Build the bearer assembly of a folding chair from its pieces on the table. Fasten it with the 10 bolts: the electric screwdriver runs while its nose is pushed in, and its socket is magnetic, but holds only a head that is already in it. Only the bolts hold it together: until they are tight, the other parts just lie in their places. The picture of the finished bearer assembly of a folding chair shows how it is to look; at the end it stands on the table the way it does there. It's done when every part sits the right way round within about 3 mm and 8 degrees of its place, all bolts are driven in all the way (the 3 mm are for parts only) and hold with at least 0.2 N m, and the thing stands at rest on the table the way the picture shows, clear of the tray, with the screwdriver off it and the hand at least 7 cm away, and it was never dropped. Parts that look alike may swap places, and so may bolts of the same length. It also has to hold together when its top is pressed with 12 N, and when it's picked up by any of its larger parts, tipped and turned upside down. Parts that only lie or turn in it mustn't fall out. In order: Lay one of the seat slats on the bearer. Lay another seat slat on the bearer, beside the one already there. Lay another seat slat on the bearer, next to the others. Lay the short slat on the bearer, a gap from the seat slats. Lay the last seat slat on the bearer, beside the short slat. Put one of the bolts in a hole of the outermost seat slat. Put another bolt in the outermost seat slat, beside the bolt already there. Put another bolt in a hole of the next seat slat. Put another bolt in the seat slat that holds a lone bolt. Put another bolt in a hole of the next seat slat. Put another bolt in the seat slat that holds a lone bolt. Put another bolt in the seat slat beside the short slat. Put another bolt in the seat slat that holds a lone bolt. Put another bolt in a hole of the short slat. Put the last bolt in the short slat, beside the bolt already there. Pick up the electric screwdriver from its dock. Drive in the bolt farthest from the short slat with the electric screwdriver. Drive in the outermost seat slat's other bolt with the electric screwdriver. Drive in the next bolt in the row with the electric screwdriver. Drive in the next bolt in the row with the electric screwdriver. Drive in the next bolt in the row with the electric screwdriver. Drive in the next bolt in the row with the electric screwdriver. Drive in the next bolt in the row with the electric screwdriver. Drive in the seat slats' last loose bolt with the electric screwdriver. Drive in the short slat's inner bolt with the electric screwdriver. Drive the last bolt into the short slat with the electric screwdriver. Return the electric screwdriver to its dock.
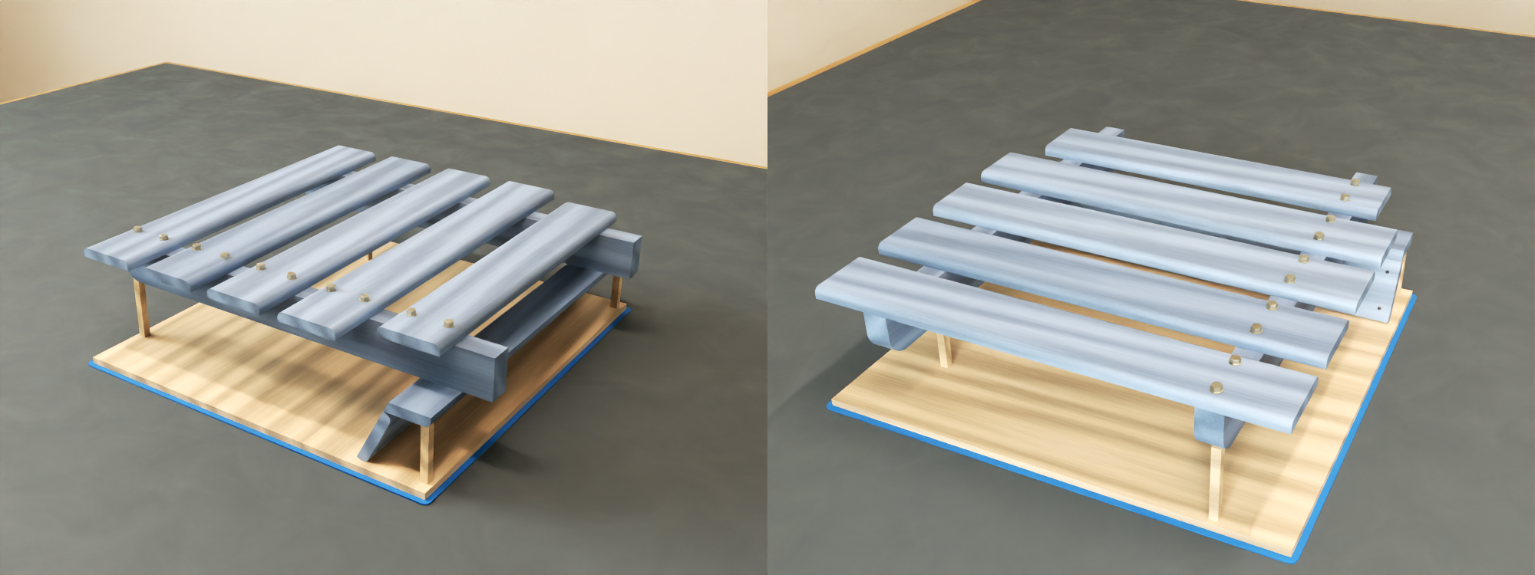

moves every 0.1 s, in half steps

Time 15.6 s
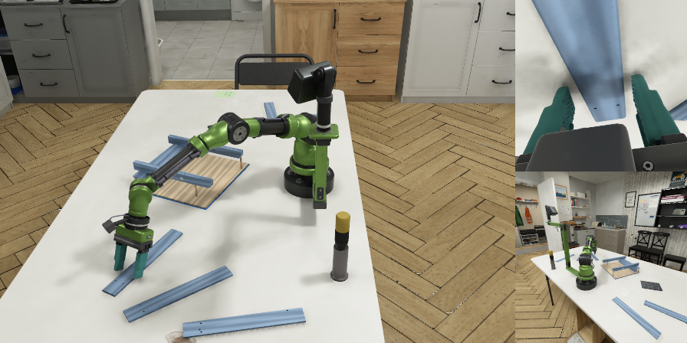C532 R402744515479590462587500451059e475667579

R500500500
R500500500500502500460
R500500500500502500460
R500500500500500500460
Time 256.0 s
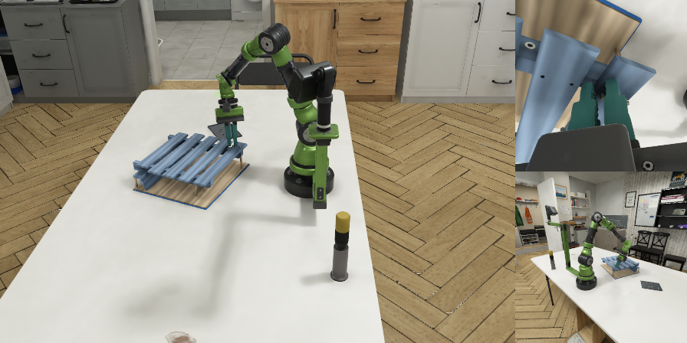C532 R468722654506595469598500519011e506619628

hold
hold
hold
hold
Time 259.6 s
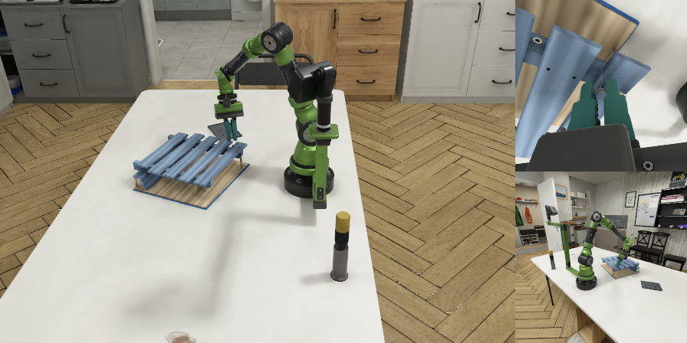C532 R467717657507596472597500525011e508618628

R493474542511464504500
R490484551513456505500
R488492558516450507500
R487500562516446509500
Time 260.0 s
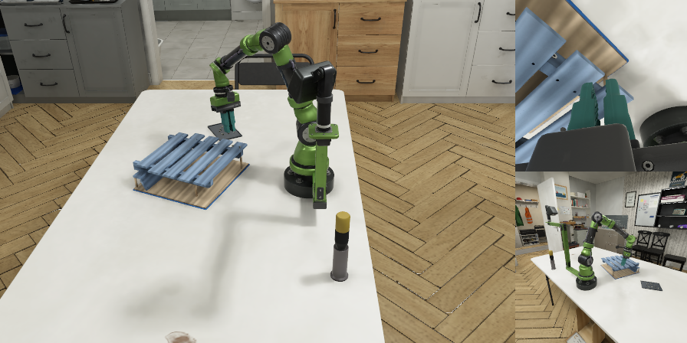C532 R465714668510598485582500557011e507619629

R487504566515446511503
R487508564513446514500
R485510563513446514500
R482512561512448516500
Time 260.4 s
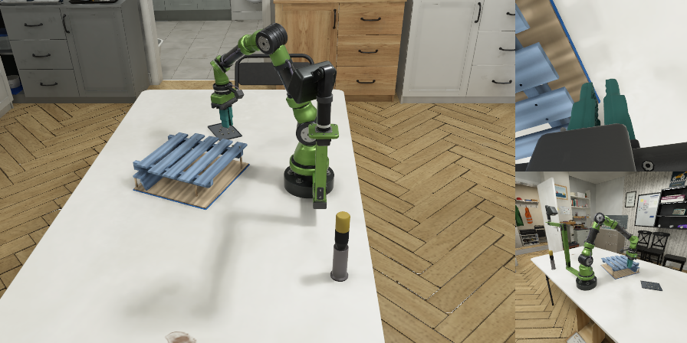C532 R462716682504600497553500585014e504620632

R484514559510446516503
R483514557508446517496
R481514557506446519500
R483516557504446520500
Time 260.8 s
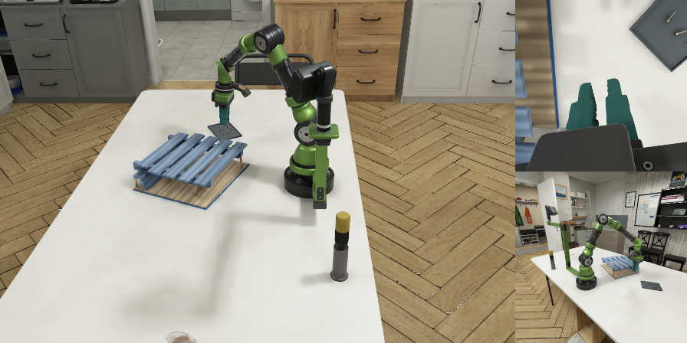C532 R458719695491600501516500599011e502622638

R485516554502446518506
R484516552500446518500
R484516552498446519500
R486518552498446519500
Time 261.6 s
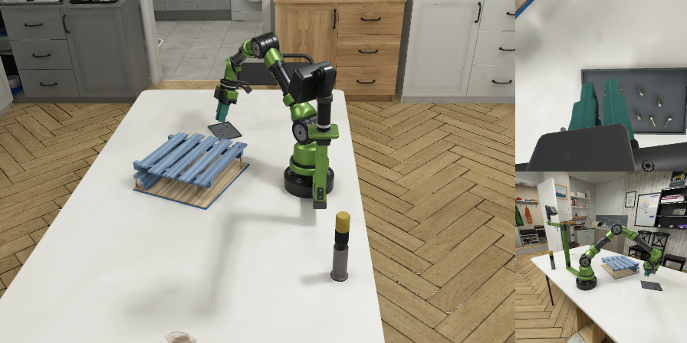C532 R452727717472593477440501580010e499636666

R489528545489446515500
R492530540490452512500
R493530534490460510500
R495526526493470508500
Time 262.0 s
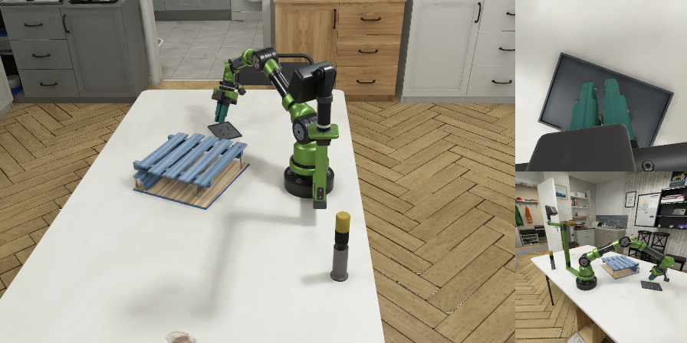C532 R450734725474588461417501555010e498653682

R497520517497482505500
R498512509498492502500
hold
hold
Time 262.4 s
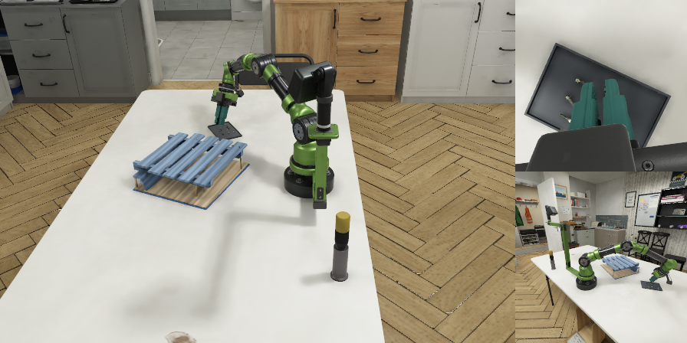C532 R450736726475587458413500550010e498660686

hold
hold
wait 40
R500502500496500501500
R498504500491500504500
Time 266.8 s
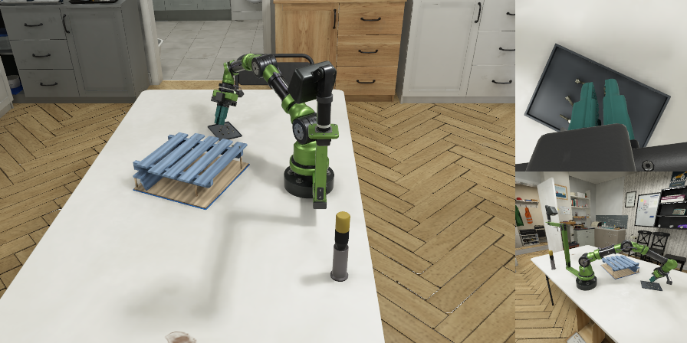C532 R450736727475587457414500550010e498660686

R498512500484500510500
R498518498476498513500
R500520498475498516500
R498520498477500515500
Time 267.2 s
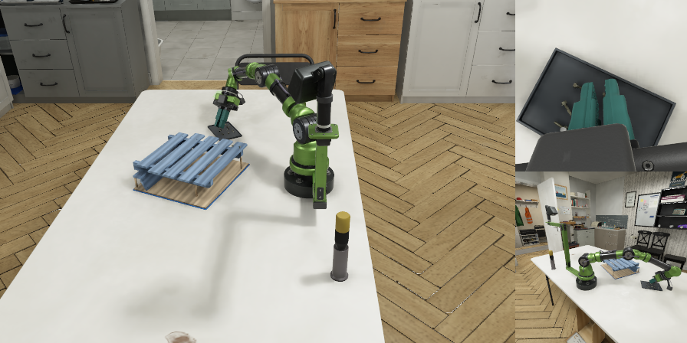C532 R449739726469577444413500549010e500672691

R498518500484500510500
R500514500491500504500
R500508500
R500504500
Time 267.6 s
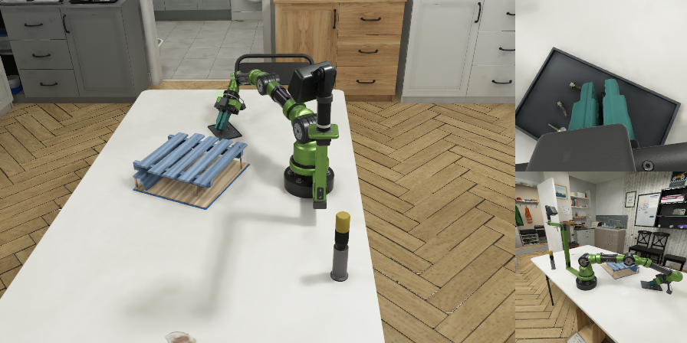C532 R449742726465571438413501549010e501681694

R500502500
R500500500500500500490
R500500500
hold
hold
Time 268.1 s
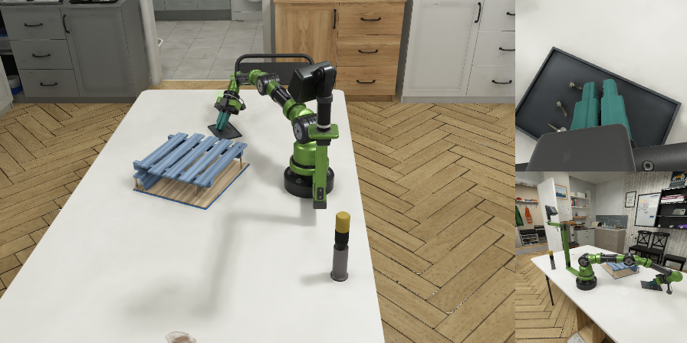C532 R449742726465571438413501549007e501681694

hold
hold
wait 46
R500494498
R499488496502500500500
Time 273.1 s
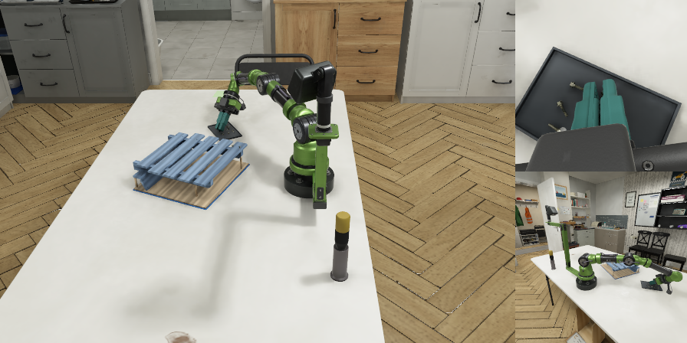C532 R449742726465571438413501549006e501680694

R499476486505502497500
R500464473511504494500
R503454458516508490500
R506448443521510485500
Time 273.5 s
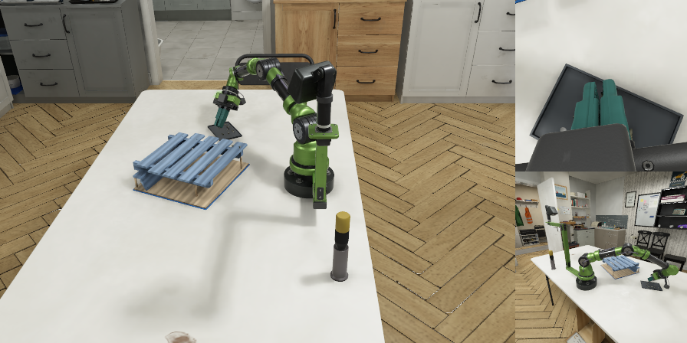C532 R449735721466576445415500552006e501661688

R508450431525512482500e493366408
R507454425526514480500
R508458421528514478500
R507460419528512478500
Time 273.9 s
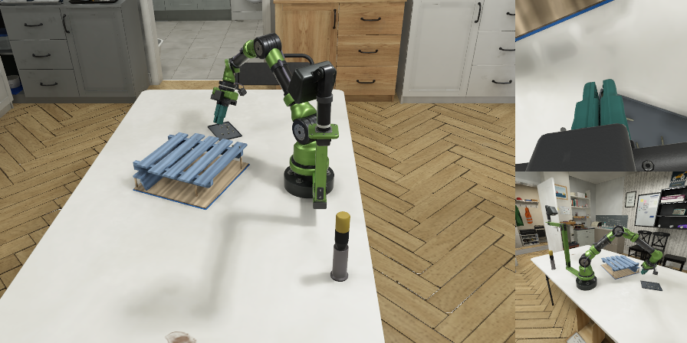C532 R451724705473590465421499561006e501635667

R509462416526512476500
R508462414524514477500
R510464412525514474500
R509466408525514474500
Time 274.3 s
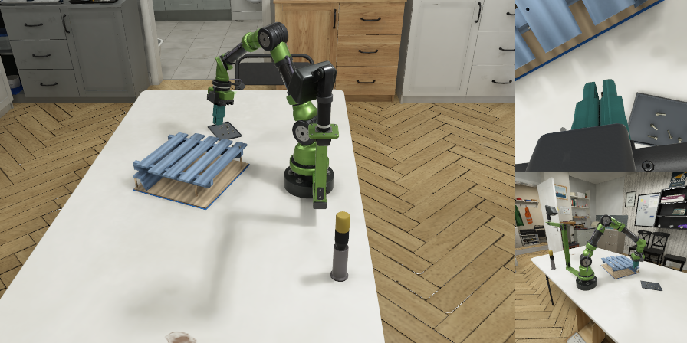C532 R453716687486598486428500569006e506622644

R509470408523514475500
R509478408521514473500
R510492410521514473500
R508504412521514473500
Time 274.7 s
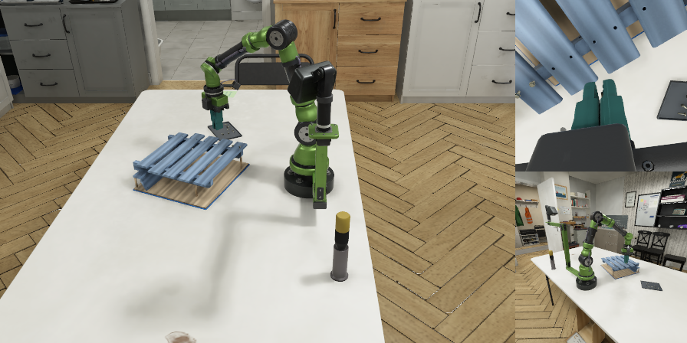C532 R455712667505600504435500576006e512617631

R509518427519512475500
R508528443514510479500
R507530464509508486500
R504526481505506493500
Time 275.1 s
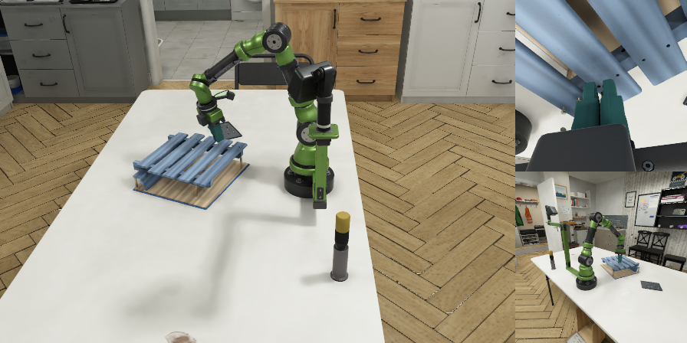C532 R456716655519597514440500580006e507618627

R501516494502502498500
hold
hold
hold
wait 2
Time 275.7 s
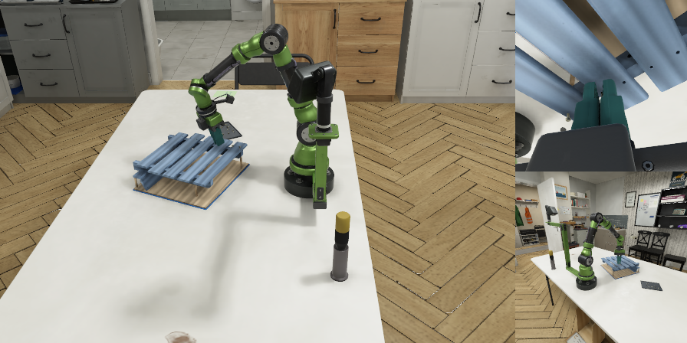C532 R457719654521596515442500581006e506619627

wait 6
R504502501
R507504505
R508506507
R508508507
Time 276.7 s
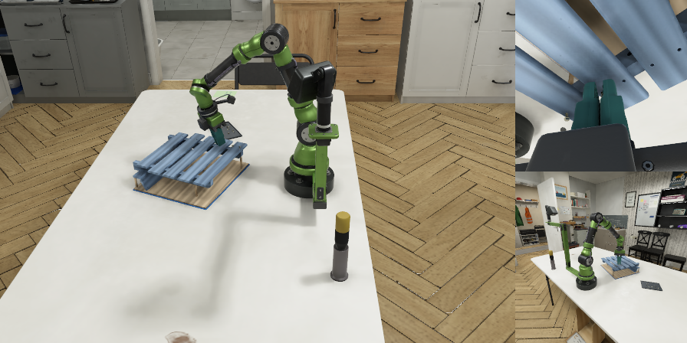C532 R457719654521597515441500581006e506619627

R507508505
R507508503
R505506503
R500506502
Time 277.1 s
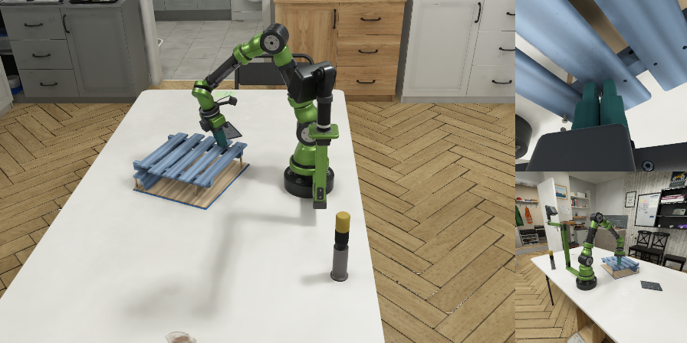C532 R459721655521596515441500581006e506619628

R500504502
R502502502
R503502504
R503502504
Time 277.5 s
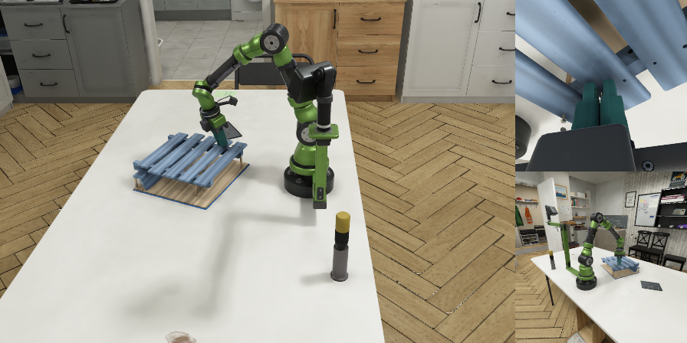C532 R459721656521596515441500581006e506619628

R502502502
R502502500
R500502498
hold
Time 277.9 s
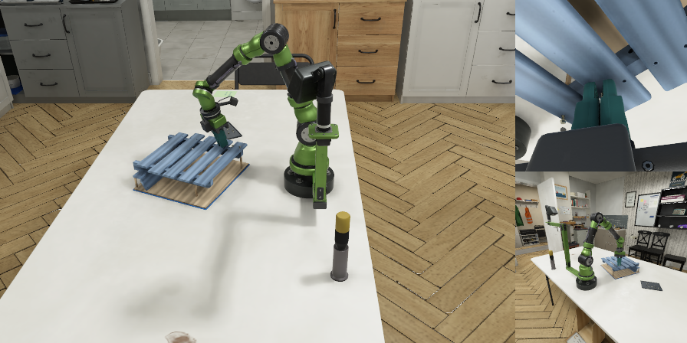C532 R460722656521596515442500581006e506619628

R500502498
hold
hold
hold
hold
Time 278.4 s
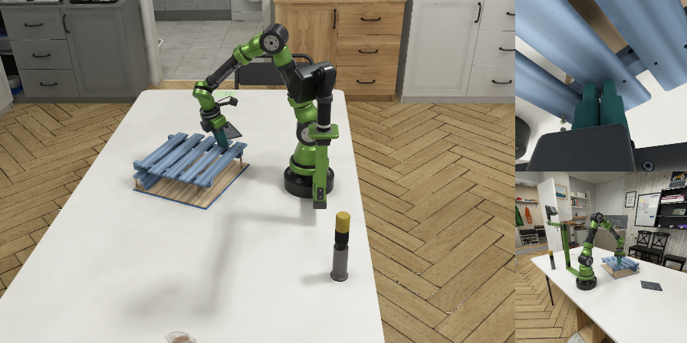C532 R459722656521596516441500581006e506619628

R500502498500500500514
R500502498500500500505
hold
hold
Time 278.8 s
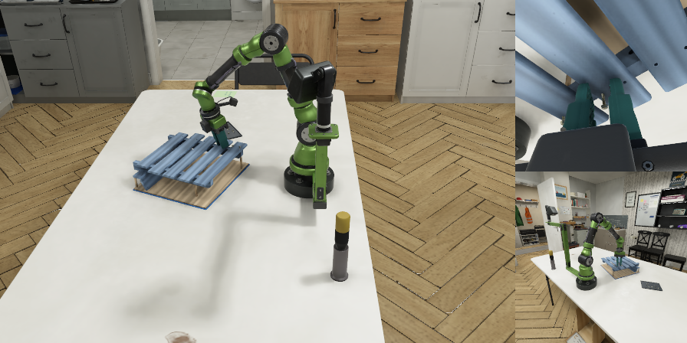C532 R459722655522596516442500581012e506619628

hold
hold
hold
hold
